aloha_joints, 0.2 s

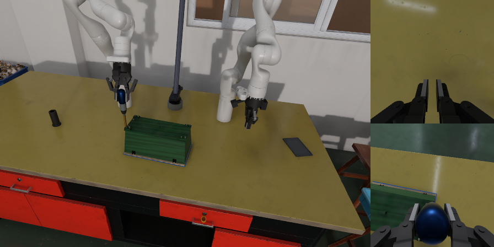R joints -32 28 -89 104 53 64 115, 477 -143 314, 43 6 -90, 14 -99 0, 35. L joints -42 18 -36 103 12 62 82, 432 422 232, 0 0 -100, -99 -17 0, 11. Camera 1310 262 809, -81 -11 -58, -17 98 5
[-0.729, 0.322, -0.629, 1.801, 0.211, 1.087, 1.424, 0.13, -0.552, 0.496, -1.559, 1.819, 0.920, 1.125, 2.011, 0.41]

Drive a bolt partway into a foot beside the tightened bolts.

[-0.730, 0.322, -0.630, 1.802, 0.211, 1.086, 1.424, 0.13, -0.554, 0.496, -1.560, 1.826, 0.919, 1.123, 2.008, 0.30]
